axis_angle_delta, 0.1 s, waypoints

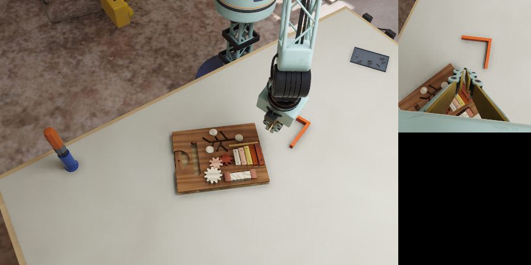R 650 -371 108, -19 18 -96, 93 34 -12, 6. Base. Camera 1098 -937 1103, -47 29 -83, 54 84 -1

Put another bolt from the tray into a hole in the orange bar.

position: 0.3 -3.1 -0.3; rotation: -0.48 0.76 -0.43 1.3; gripper: 0.0
base: 0.0 0.0 0.0
